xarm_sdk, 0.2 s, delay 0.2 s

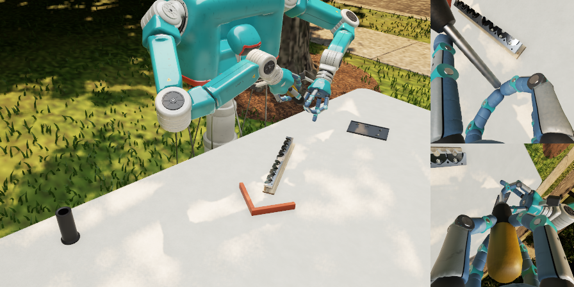R 324 26 229, 2 77 -64, 20 63 75, 26, tips 0 -19 123, 21 0 122, 0 21 123, -19 0 123. L 324 151 114, 18 -65 -74, -96 -27 0, 0, tips 0 6 111, 81 0 120, 0 -7 111, -76 0 122. Base. Camera 1002 -911 734, -64 56 -53, 66 75 0
right.set_servo_cartesian([323.9, 25.6, 229.2, 130.5, -8.1, 171.3])
right.set_gripper_position(177)
right.move_thumb(0.0, -19.1, 123.1)
right.move_index(20.5, 0.0, 122.5)
right.move_middle(0.0, 20.6, 123.2)
right.move_ring(-19.4, 0.0, 122.8)
left.set_servo_cartesian([323.6, 151.0, 113.5, -179.9, -42.3, -74.7])
left.set_gripper_position(0)
left.move_thumb(0.0, 6.1, 111.2)
left.move_index(80.9, 0.0, 120.1)
left.move_middle(0.0, -6.6, 111.3)
left.move_ring(-75.5, 0.0, 121.7)
base.move(0.0, 0.0, 0.0)

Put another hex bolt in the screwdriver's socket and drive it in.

right.set_servo_cartesian([323.8, 25.5, 230.2, 130.3, -8.1, 171.3])
right.set_gripper_position(77)
right.move_thumb(-2.0, 4.9, 109.1)
right.move_index(-8.4, 1.0, 104.6)
right.move_middle(-7.0, -14.5, 99.2)
right.move_ring(13.6, 1.0, 100.8)
left.set_servo_cartesian([323.4, 151.1, 113.5, -179.9, -42.3, -74.7])
left.set_gripper_position(87)
left.move_thumb(0.0, 13.0, 111.2)
left.move_index(90.1, 0.0, 113.9)
left.move_middle(0.0, -13.1, 111.3)
left.move_ring(-91.3, 0.0, 112.5)
